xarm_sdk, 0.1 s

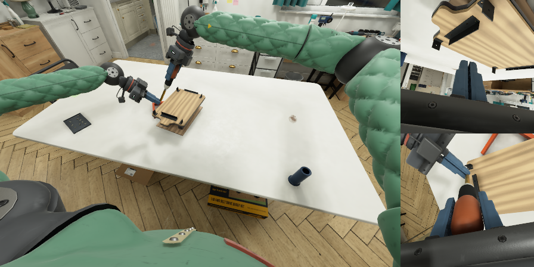R 674 285 297, -18 46 -87, 94 -19 -29, 35. L 645 363 173, 24 -68 -70, 94 34 0, 1. Camera 138 25 608, 63 15 -76, 24 -97 0
right.set_servo_cartesian([674.3, 285.2, 297.0, -161.5, -23.6, 71.1])
right.set_gripper_position(268)
left.set_servo_cartesian([644.6, 363.4, 172.7, 179.8, 45.9, 109.4])
left.set_gripper_position(10)

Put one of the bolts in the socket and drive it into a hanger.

right.set_servo_cartesian([674.0, 285.5, 297.2, -161.4, -23.5, 71.2])
right.set_gripper_position(0)
left.set_servo_cartesian([644.5, 363.4, 173.2, 179.7, 46.0, 109.4])
left.set_gripper_position(1)
